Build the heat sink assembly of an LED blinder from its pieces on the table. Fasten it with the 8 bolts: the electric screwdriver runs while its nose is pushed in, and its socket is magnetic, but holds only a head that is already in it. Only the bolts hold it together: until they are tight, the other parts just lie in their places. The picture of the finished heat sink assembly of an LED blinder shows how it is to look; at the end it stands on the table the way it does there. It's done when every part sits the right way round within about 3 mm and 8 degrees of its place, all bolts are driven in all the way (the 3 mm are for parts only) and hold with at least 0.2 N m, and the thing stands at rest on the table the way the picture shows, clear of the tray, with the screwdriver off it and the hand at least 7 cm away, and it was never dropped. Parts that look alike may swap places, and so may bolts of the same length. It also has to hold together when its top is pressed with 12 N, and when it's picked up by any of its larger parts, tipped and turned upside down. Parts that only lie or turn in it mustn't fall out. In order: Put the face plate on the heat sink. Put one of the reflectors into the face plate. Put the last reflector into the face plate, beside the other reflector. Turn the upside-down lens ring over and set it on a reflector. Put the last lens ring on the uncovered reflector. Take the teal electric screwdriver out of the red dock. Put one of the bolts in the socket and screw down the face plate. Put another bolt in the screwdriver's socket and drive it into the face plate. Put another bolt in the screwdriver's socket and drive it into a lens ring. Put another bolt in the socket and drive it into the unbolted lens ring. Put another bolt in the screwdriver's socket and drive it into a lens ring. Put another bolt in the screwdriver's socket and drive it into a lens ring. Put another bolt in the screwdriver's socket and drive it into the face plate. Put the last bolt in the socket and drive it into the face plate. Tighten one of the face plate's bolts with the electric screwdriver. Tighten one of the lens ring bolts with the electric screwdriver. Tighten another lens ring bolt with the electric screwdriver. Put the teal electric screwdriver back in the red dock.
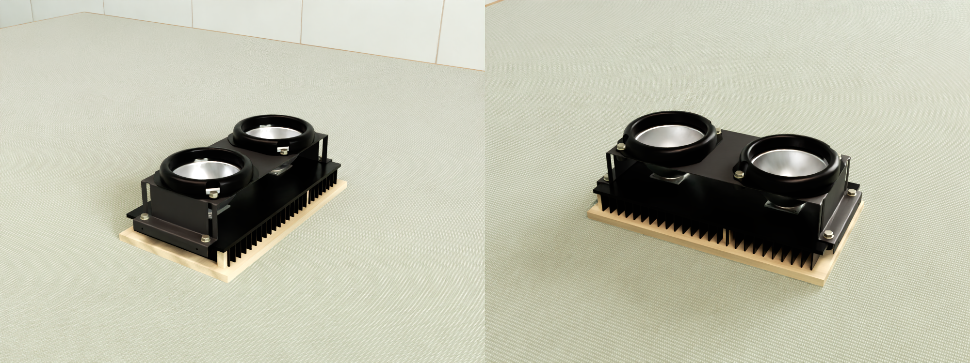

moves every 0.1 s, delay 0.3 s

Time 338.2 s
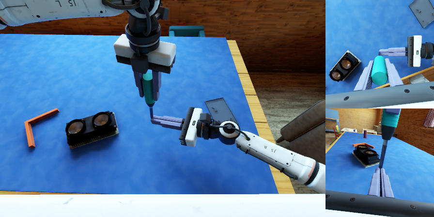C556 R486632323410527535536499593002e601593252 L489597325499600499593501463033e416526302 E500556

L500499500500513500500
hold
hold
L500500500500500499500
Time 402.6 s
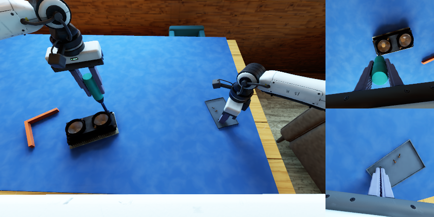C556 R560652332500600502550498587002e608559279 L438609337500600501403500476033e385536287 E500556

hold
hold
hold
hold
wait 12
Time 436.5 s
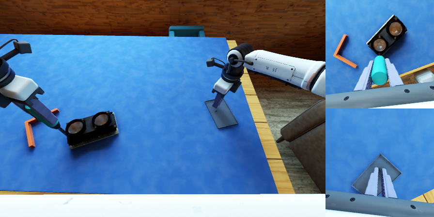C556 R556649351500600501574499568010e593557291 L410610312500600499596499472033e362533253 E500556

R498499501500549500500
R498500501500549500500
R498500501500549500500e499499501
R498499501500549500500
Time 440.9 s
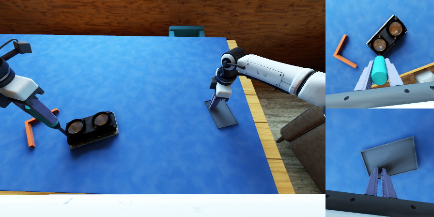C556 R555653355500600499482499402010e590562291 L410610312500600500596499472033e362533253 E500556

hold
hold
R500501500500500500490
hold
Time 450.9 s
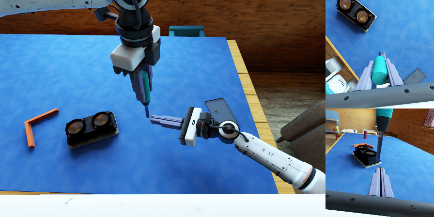C556 R485631323410527535536500593002e598597249 L485593326500600499539501592033e412522300 E500556

L500499500500499499500
hold
L500499499500500500500
hold
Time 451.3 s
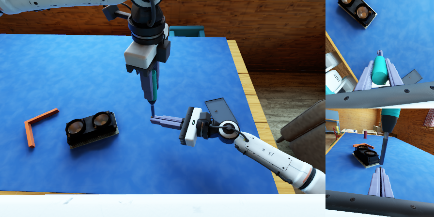C556 R485631323410527535536500593002e598597249 L489593327500600499534501594033e418522302 E500556

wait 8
L499500501
L497503502
L496505502
L496505501
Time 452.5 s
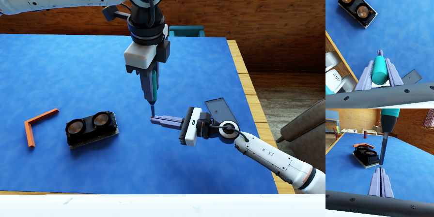C556 R485631323410527535536500593002e598597249 L489593327500600499533501594033e418522302 E500556

L497504501
L499503500
L500502500
L500501500
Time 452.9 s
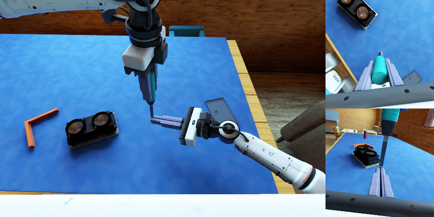C556 R485631323410527535536500593002e598597249 L487595327500600499533501594033e417523302 E500556

L500500499500506500500
L499500499500522500500
R500499500 L499500499500534500500
L500500500500538500500
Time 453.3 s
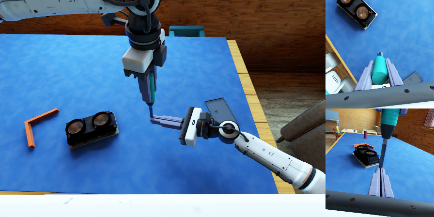C556 R485631323410527535536500593002e598597249 L487596327500600499533501594033e416524302 E500556

L500499500500539500500
L500499500500539500500
L500499500500539500500e499500500
L500500500500539500500
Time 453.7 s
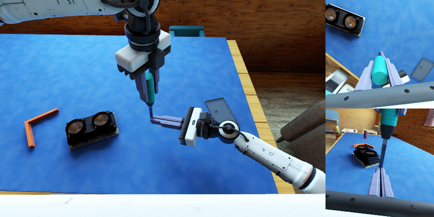C556 R485631323410527535536500593002e598596249 L488597327500600499570500571033e416525302 E500556

L500500500500539500500
L500500500500539500500
L500499500500539500500
L500499500500539500500
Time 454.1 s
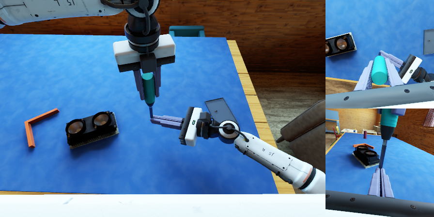C556 R485631323410527535537500593002e598596249 L489597326500600499598500519033e416526302 E500556

L500499500500539500500
L500500500500540499500
L500500500500533499500
L500500500500518500500
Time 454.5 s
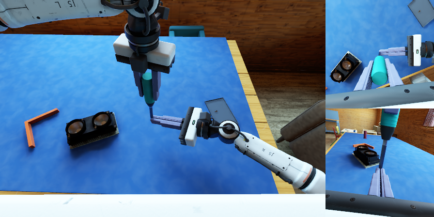C556 R485631323410527535536500593002e598596249 L489597325499600499589500454033e416527302 E500556

hold
hold
hold
hold
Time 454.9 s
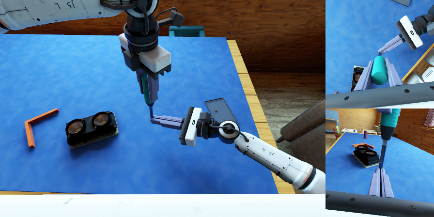C556 R485632323410527535536500593002e598596249 L489597324499600499565500424033e415528302 E500556

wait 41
R500500500501500500515
R500500500500500500508
hold
hold
hold
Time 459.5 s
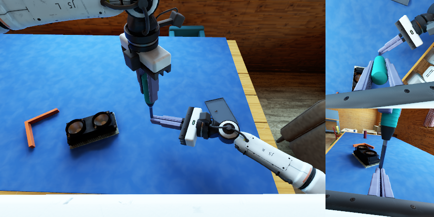C556 R485632323410527535536499593002e598596249 L489597324499600499565500424033e415528302 E500556

hold
hold
hold
hold
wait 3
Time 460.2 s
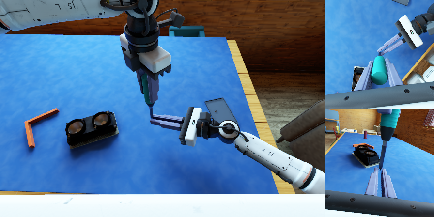C556 R485632323410527535536500593010e598596249 L489597324499600499565500424033e415528302 E500556

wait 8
R502499499 L500497500
R507498497 L500492499
R512497495 L500488499
R513496494 L500486499
R512497496499501500500 L498488499
R509499500494502499500 L492493499500498500500
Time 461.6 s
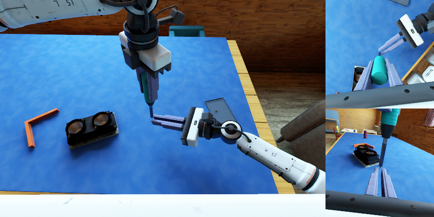C556 R487631323410527535537500593010e599596248 L489595324499600499565500424033e415528302 E500556

R510502504487503498500 L483499497500496500500
R516505507479506497500 L471501494500494500500
R521507509473510496500 L462502492499493500500e465499485
R524508510470513495500e518463529 L458502492499492500500
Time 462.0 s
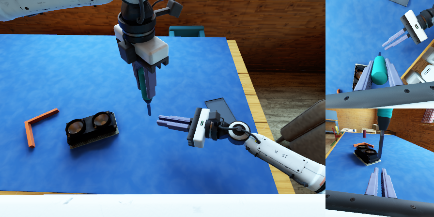C556 R492630322411530535539505592010e603593247 L486592324499600499567500425033e414526301 E500556

R526508510469515495500 L457501493500491500500
R527508511468517494500 L456501493500491501500
R528510510467519493500 L453502492499491501500
R529509512467523493500 L451501491499491501500
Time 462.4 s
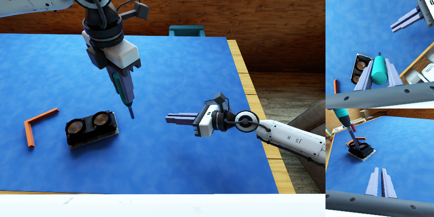C556 R502632326419549533553538576010e612580257 L470593321500600499575499433033e400525295 E500556

R530510512468526492500 L450502490500490500500
R531510512470527491500 L450502490500490500500
R530509512472529490500 L450502490499490501500
R530508512474531490500 L450503490499490501500
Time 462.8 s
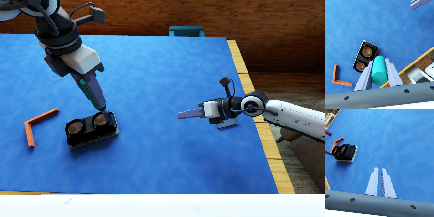C556 R514636332434570526575559531010e614570264 L449594318500600499583500445033e383527284 E500556

R531508512476532489500 L449503490500490500500
R532507511478533488500 L448503490500490500500
R533507511480534487500 L450504490500490501500
R533507511483535487500 L462511493500492501500
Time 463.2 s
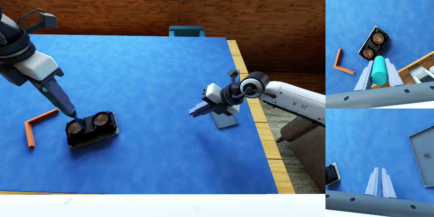C556 R529641339458589516582545464010e610566273 L424596313500600499592499460033e366531262 E500556

R532507511485535486500 L477519496500495501500
R529506511488533486500e482494519 L490520498
R526505509491530486500 L498515500
R520503507495523489500 L501508500
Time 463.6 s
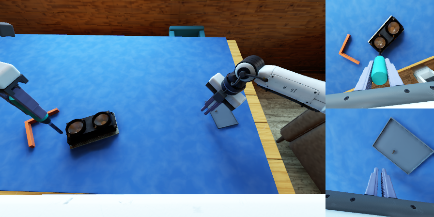C556 R543644344480598507560518422010e606565278 L408600311500600499596499471033e362533251 E500556

R513502504497514493500
R507501502499507496500
hold
hold
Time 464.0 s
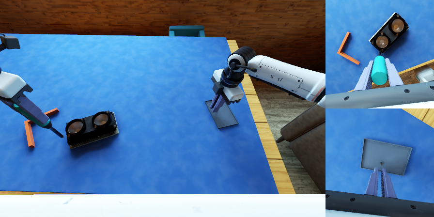C556 R554647347498600499526500404010e599563285 L407606310500600499596500471033e361534249 E500556

R500500500500500500500
hold
hold
hold
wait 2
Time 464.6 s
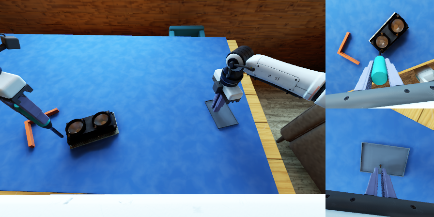C556 R555647348501600499522499403010e598563286 L407605310500600499596500471033e361534249 E500556

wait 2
L500502500
L500507500e500498500
L501512499
L501514500
L501513499
L500509500
L500504500
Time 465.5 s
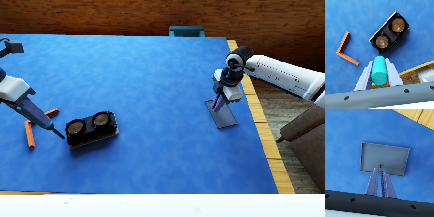C556 R555647348501600499522499403010e598563286 L407609310499600499596500472033e361535249 E500556

L500502500
L500501500
hold
hold
